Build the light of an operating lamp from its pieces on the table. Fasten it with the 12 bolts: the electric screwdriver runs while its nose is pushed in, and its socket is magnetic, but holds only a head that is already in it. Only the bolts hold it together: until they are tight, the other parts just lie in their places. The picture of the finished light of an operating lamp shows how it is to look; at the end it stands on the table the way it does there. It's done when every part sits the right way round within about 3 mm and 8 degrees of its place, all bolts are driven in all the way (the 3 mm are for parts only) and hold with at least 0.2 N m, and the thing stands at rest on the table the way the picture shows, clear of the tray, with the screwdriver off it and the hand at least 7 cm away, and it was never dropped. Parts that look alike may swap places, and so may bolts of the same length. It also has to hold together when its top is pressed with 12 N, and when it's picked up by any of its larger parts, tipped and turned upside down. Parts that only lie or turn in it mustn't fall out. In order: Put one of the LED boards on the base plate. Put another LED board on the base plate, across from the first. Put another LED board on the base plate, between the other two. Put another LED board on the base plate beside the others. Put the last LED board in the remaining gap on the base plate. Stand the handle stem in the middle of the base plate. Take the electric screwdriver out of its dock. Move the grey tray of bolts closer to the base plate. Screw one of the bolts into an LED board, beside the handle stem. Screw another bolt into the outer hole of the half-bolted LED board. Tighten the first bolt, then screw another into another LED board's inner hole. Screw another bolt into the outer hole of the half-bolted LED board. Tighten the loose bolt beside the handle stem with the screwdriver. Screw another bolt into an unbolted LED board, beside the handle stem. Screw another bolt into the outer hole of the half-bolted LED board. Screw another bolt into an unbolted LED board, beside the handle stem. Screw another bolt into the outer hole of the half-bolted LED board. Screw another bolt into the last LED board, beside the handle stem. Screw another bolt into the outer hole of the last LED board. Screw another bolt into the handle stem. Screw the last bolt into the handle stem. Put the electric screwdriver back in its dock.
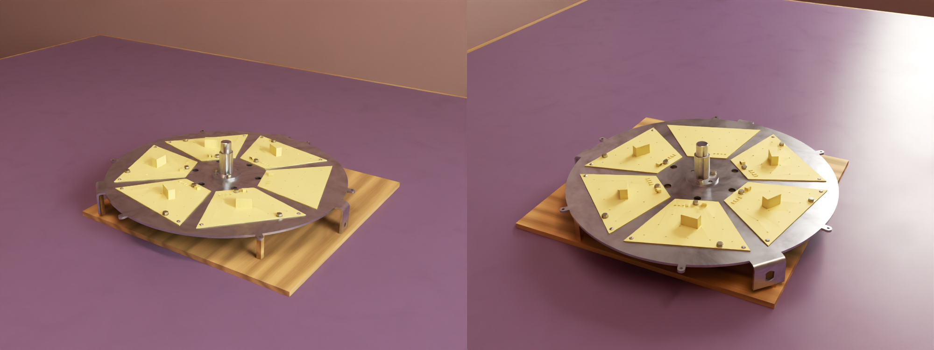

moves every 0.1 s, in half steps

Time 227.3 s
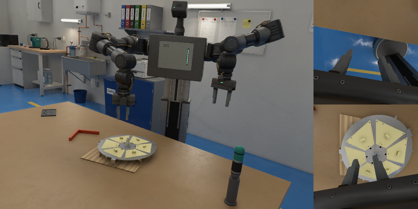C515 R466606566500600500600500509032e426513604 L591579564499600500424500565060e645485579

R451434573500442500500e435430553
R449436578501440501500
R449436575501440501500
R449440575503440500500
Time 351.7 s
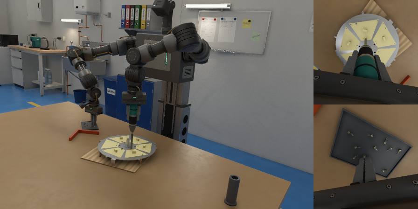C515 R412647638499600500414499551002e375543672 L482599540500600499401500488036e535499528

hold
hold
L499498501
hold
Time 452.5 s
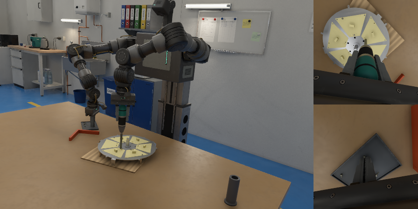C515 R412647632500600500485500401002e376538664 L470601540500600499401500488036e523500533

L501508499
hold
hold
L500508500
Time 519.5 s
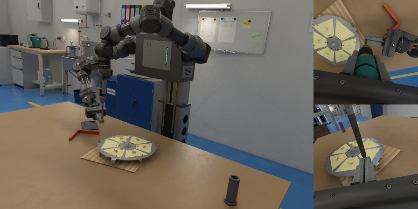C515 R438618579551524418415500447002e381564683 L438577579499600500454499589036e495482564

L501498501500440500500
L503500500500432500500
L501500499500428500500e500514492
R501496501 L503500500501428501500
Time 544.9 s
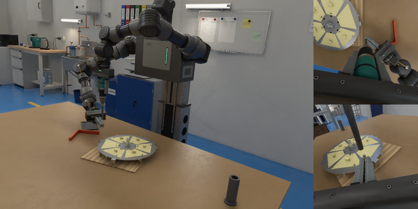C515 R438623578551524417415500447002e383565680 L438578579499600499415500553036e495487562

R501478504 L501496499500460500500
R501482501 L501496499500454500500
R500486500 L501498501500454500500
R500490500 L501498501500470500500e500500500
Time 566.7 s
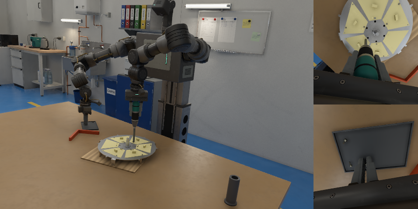C515 R400646637500600500545500411006e377556689 L483601562500600499401499487036e527501531

R517486503
R522502506e500500494
R517514506 L499508499e496502501
R506516503500500500514
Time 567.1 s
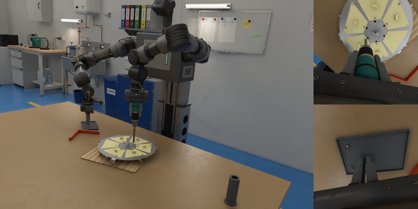C515 R403645638500600500545500411006e377556688 L483601562499600499401499487036e527501531

R501512501500500500504 L499508499
hold
hold
hold
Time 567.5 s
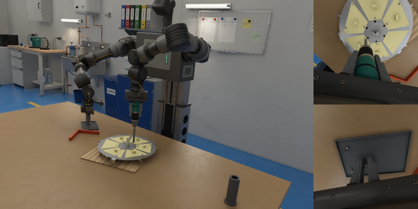C515 R403647639500600500545500411010e377556688 L483601562500600499401500487036e526500531

hold
hold
L500508500
hold
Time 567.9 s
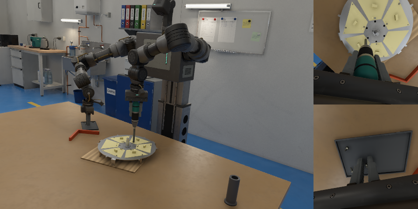C515 R403647639500600500545500411010e377556688 L483601562500600499401500487036e526500531

hold
R497496497 L499508499
R493482496
R486472491500500500503
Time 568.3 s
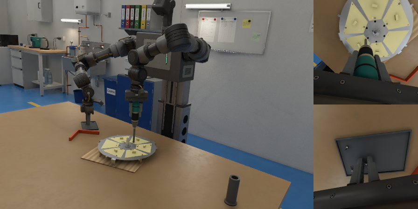C515 R403645638500600500545500411010e377556688 L483601562500600500401500487036e526501531

R478474488500500500503e488472490
R476482486501500499503
R483492491500500500503
R493498496500500500496
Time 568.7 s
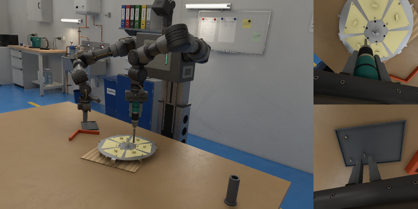C515 R399641636500600500545500411014e375551687 L483601562500600500401500487036e526501531

hold
L500508500
hold
hold
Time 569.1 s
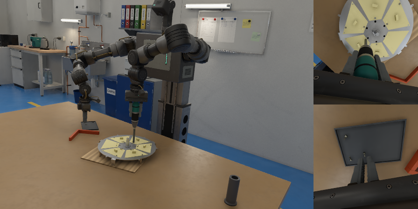C515 R399642636500600500545500411008e375551687 L483601562500600499401500487036e526501531

hold
hold
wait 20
R500504500500500500504 L500504500
R500516500 L500496500
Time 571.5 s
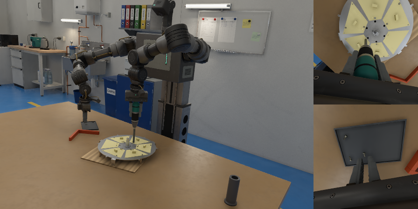C515 R399642636500600500545500411012e375552687 L483601562500600499401499487036e526501531

R499526501e504506496 L499486499
R499526501 L499476499
R497518500 L499460499
R500510500 L500446500
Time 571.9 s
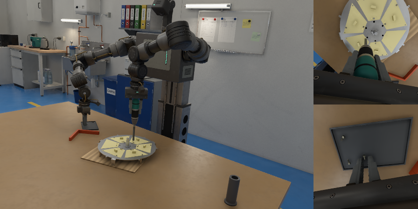C515 R399647636500600500545500411012e376553687 L483596562499600499401499488036e527498532

L501440501
L501450501e511460509
L500466500
L500484500
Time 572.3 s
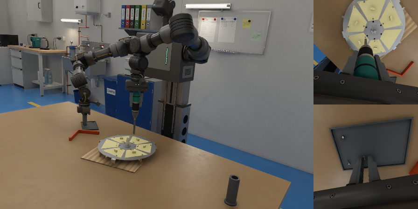C515 R399647636500600500545500411012e376553687 L483588562499600499401499487036e530490533

L499492501
hold
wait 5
R501500501500500500488
hold
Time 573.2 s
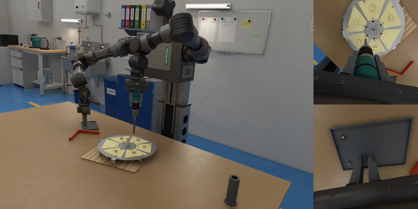C515 R399647636500600500545500411012e376553687 L483587562499600499401499487036e530490533

hold
hold
hold
hold
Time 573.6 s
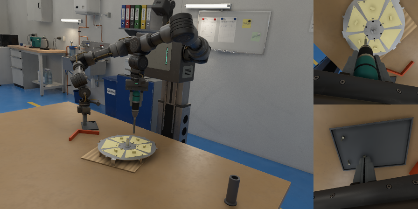C515 R399647636500600500545500411001e376553687 L483587562499600499401499487036e530490533

hold
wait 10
R500490500 L496496501500504500500
R500468500 L484494507500508500500
R501448499500488500500 L468490513500514500500
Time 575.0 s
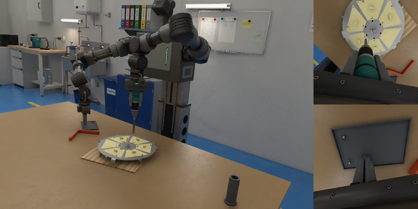C515 R399644636500600500545500411002e375552687 L482587562499600499401499490036e529490533

R501442499500464500500e485450490 L453486520500520500500
R504452499500440500500e484440480 L443484524500526500500
R503468497501422501500e488446476 L434482526500530500500
R506486497503412500500 L430482527499532501500
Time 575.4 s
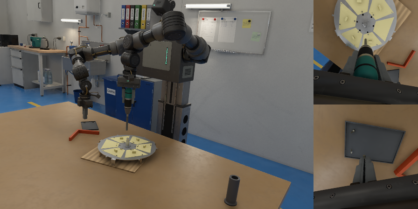C515 R399636636500600500568500426002e372542684 L473585566500600500400500503036e520488539

R504494496501408499500 L425480529499532501500
R506496497501408499500e499488490 L427480530500532500500
R504494499500408500500 L427480530501532501500
R504492499500408500500 L427480527500534503500
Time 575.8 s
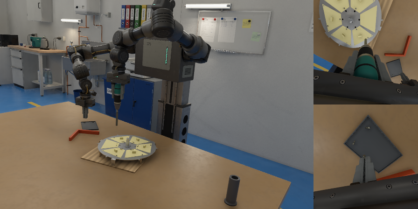C515 R400634635500600501599500488002e372540682 L457581572500600500404500528036e508486547

R504494499503408500500 L430482527500532503500
R504494499503408500500 L433482525499532501500e453488558
R500494500503408503500e498486483 L438484525500528500500
R497494500503410503500 L451488518500522500500
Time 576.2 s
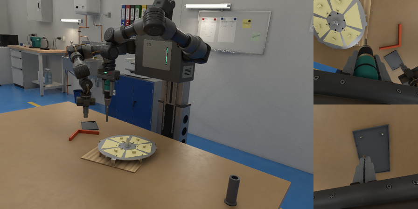C515 R401633635499600502591500540002e372538680 L445579576499600500411499546036e499485558

R494492500504408504500 L463488516499516501500
R492494497505408506500 L479492506499510501500
R488494493505408509500
R482494490505408511500e502484482 L499496501
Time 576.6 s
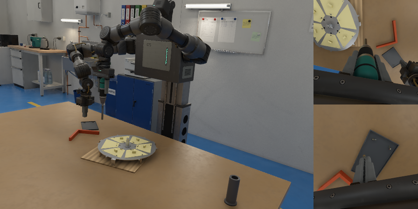C515 R399632634494600503544500590002e372536677 L439577579499600499416499555036e496485563

R478494485502408514500 L501498501
R475492477499408517500
R476494468498410518500
R477492455495412521500e500490492
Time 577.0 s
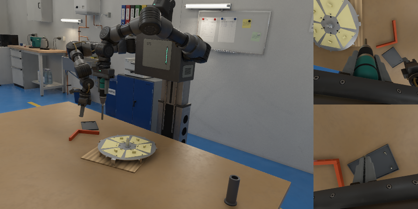C515 R394631630483599497483500599002e373533674 L439578579499600499416499555036e495484562

R481492444491412525500
R487490433484412526500
R497492423478414526500
R508490415471414525500
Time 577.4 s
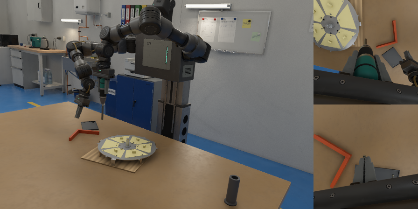C515 R391629617475594476431500572002e372533675 L439577579499600499416499555036e495484562

R524490409465418522500
R543488405460420518500
R560486406453422514500
R576484412446424510500
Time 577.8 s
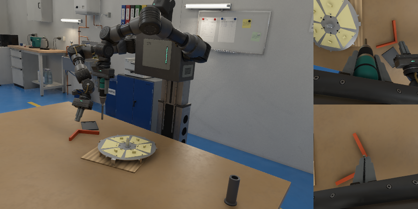C515 R399628599486581443403501526002e372541684 L439577579499600499416499555036e495484562

R590482424440426504500
R604480438436428497500
R615480456435430489500
R618480468438436484500
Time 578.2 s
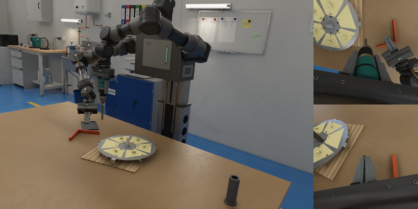C515 R418625586521553418403502476002e376553689 L439577579499600499416499555036e495484562

R617482473443442483500e529566467
R599488471455456484500
R569500465475474491500
R536504469
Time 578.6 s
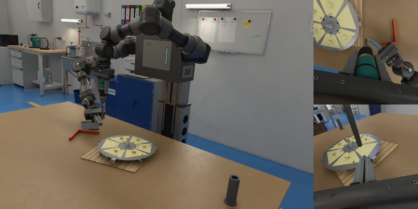C515 R436623580550525417415499448002e381564681 L439577579499600499416499555036e495484563

R516504482
hold
hold
hold
